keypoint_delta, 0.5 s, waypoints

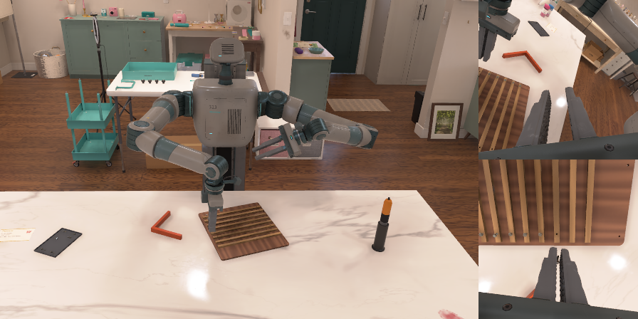R -78 948 1306, -6 100 4, 20 5 -98, 6. L 90 747 1532, -91 42 -3, -32 -65 69, 24. Base. Camera 1775, 1 45 89, 100 -3 0

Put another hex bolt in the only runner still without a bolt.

R519521515512501494517500506 L500500500499500500499500500 B500500500
